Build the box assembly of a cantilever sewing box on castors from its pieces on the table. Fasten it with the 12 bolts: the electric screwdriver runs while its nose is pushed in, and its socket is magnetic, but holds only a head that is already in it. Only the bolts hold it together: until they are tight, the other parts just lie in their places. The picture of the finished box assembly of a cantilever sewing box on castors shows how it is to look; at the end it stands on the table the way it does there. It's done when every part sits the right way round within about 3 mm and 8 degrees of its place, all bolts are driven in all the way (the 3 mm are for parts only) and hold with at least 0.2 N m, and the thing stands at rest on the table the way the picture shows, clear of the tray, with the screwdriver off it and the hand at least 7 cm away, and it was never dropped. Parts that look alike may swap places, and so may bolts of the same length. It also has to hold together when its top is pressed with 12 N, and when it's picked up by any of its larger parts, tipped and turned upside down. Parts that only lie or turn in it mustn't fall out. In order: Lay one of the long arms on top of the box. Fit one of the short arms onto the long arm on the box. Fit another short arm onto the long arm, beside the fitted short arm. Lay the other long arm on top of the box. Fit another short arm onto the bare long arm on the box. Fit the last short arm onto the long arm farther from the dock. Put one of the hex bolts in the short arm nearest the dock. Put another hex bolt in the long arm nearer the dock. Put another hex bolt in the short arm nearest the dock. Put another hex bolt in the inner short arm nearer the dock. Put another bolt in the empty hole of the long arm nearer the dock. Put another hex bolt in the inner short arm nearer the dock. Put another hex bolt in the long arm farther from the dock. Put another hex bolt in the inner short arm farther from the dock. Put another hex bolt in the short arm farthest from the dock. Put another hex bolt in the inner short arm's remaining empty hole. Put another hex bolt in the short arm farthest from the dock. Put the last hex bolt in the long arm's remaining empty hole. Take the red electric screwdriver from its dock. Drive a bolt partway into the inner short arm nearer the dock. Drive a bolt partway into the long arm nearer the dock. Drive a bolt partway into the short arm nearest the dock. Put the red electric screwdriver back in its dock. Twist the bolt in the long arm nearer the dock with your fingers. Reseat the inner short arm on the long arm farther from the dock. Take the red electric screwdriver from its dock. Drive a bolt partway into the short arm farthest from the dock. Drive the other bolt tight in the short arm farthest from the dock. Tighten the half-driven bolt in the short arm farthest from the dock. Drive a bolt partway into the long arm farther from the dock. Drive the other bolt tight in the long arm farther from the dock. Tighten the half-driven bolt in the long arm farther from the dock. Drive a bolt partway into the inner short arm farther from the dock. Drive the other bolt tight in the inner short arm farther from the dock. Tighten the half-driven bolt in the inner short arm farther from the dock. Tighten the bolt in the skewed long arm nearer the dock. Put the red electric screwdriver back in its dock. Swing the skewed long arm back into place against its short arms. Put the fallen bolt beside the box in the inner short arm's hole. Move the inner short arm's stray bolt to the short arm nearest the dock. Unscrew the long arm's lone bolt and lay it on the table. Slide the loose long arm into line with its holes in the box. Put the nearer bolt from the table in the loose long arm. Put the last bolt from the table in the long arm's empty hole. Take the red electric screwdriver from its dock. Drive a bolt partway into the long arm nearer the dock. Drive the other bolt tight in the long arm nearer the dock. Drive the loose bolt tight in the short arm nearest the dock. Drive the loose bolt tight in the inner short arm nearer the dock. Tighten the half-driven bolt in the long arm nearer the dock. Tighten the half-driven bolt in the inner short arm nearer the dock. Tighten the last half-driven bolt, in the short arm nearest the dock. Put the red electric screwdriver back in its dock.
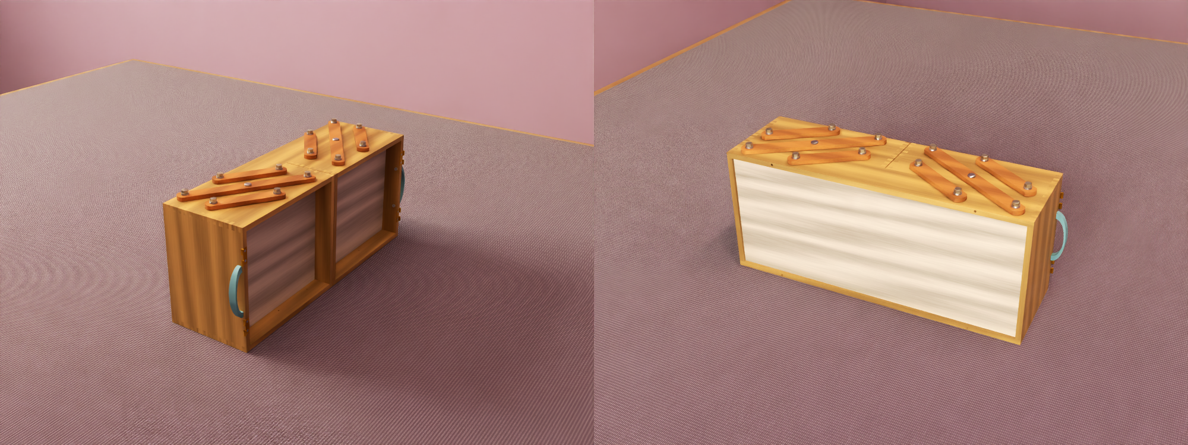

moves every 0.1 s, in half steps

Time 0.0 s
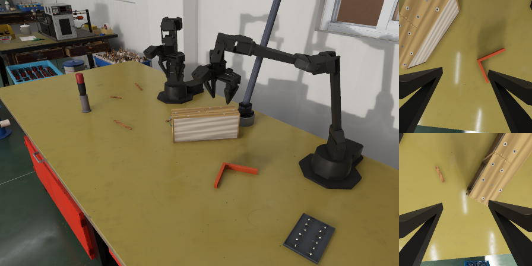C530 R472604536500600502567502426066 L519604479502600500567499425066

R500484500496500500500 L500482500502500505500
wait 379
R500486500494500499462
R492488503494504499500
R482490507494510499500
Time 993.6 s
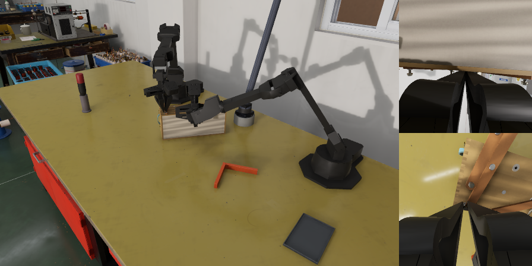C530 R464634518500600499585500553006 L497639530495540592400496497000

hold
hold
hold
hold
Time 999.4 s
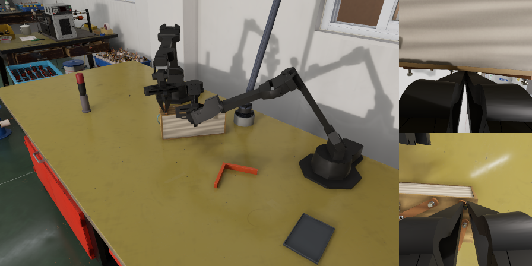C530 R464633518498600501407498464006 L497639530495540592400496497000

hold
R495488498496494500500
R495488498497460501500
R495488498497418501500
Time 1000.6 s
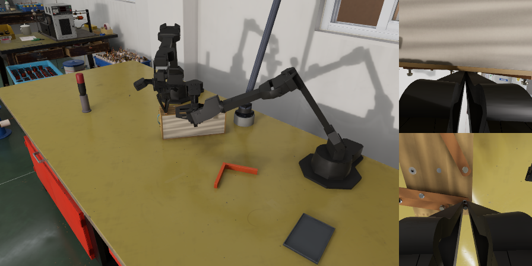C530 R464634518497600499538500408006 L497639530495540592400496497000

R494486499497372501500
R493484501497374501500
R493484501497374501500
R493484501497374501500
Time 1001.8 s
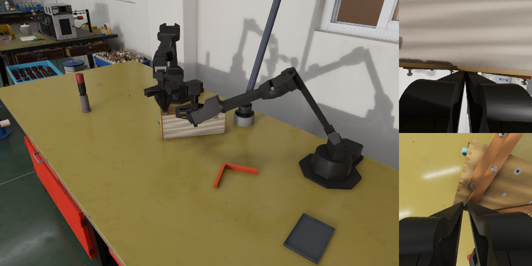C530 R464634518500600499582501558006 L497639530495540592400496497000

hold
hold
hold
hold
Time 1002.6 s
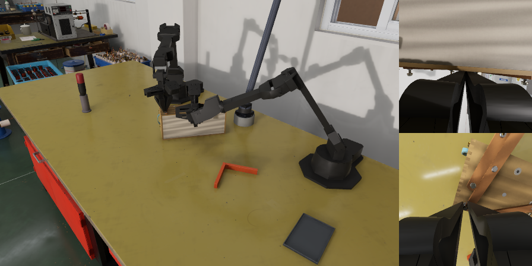C530 R464634518500600499581501558006 L497639530495540592400496497000

hold
hold
hold
hold
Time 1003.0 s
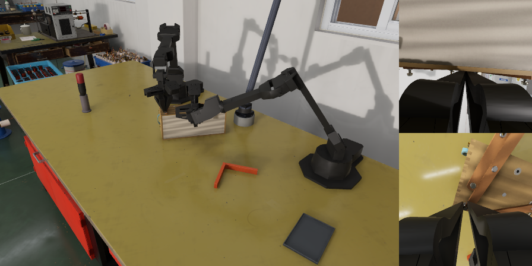C530 R464634518500600499581501558006 L497639530495540592400496497000

hold
hold
hold
hold
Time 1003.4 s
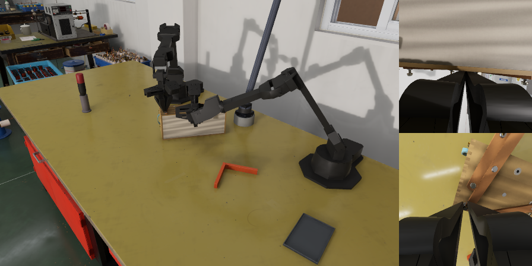C530 R464634518500600499582501558006 L497639530495540592400496497000

hold
hold
hold
hold
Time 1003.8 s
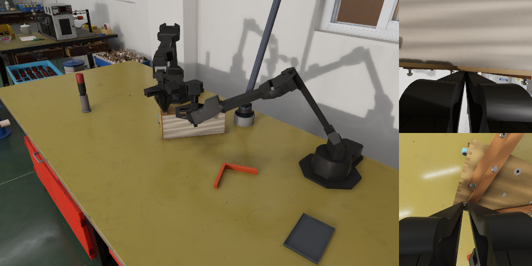C530 R464634518500600499582501558006 L497639530495540592400496497000

hold
hold
hold
hold
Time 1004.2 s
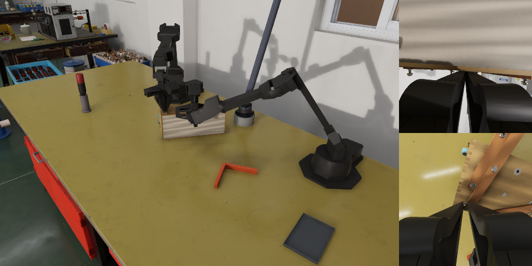C530 R464634518500600499582501558006 L497639530495540592400496497000

hold
hold
hold
hold
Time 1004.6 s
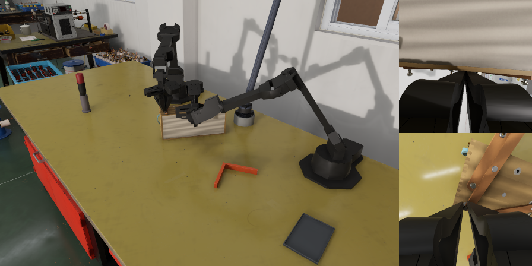C530 R464634518500600499582501558006 L497639530495540592400496497000

hold
hold
hold
hold
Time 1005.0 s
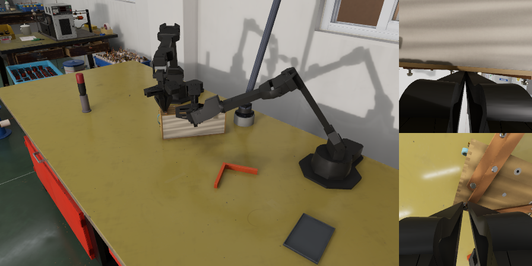C530 R464634518500600499582501558006 L497639530495540592400496497000

hold
hold
R492486499496510500500
R492486499496528500500
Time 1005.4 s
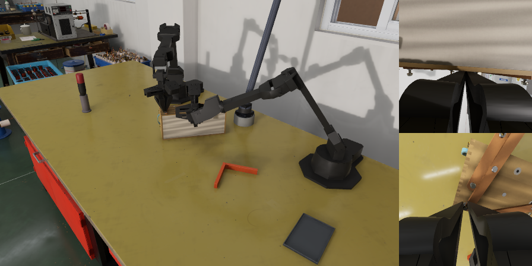C530 R464634518500600499583501556006 L497639530495540592400496497000

R492486499496548500500
R494486499496558500500
R494486499496550500500
R494486499496532500500
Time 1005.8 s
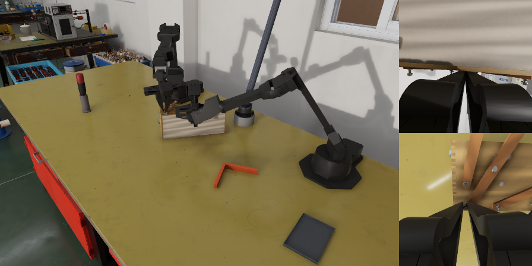C530 R464634518500600499595500531006 L497639530495540592400496497000

hold
hold
hold
hold
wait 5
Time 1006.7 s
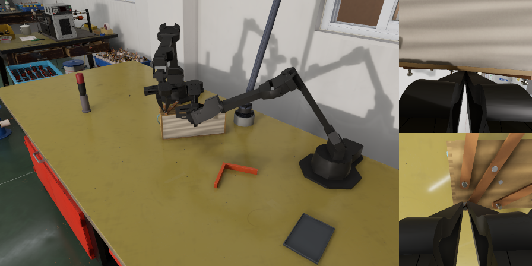C530 R464634518500600499596500528006 L497639530495540592400496497000

hold
hold
hold
hold
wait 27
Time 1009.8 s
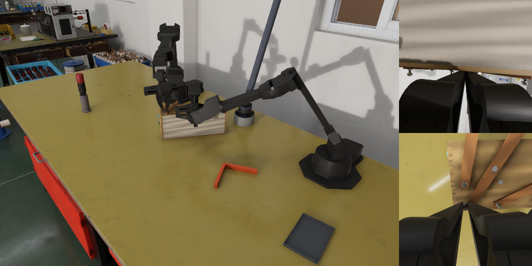C530 R464634518500600499596500528006 L497639530495540592400496497000

R494486499496502500514
R494486499496502500507
hold
hold
R498484499497502501500
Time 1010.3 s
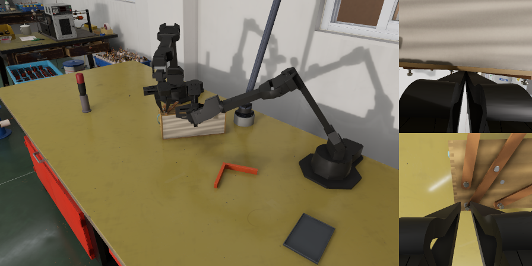C530 R463634518500600499596501527013 L497639530495540592400496497000

R501482498497510501500
R502478496495520502500
R504472495494540504500
R505466494494562504500
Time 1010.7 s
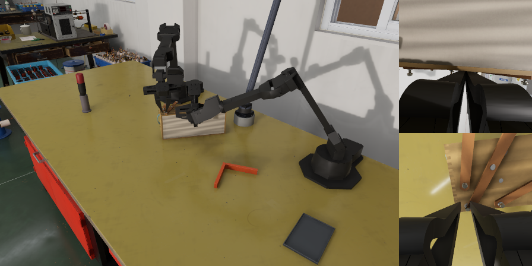C530 R463634518499600499598501520013 L497639530495540592400496497000

R505462494494586504500
R503462493494604504500
R501470492492614503500
R501476492491618500500
